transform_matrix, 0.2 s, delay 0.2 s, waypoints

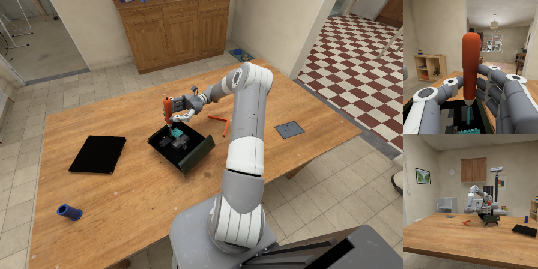R 563 24 223, -27 96 8, 96 27 -3, 23, tips 0 -26 175, 30 20 178, 0 20 178, -30 21 178. Base. Camera 8 125 775, 56 -26 -79, -42 -91 0
matrix: 0.047 0.961 -0.271 0.563 -0.065 0.274 0.960 0.024 0.997 -0.027 0.075 0.223; gripper: 0.023; thumb: 0.000 -0.026 0.175; index: 0.030 0.020 0.178; middle: 0.000 0.020 0.178; ring: -0.030 0.021 0.178
base: 0.000 0.000 0.000

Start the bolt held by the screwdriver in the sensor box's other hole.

matrix: 0.046 0.961 -0.271 0.562 -0.061 0.274 0.960 0.028 0.997 -0.028 0.072 0.224; gripper: 0.009; thumb: 0.000 -0.002 0.165; index: 0.030 0.009 0.174; middle: 0.000 0.008 0.174; ring: -0.030 0.007 0.174
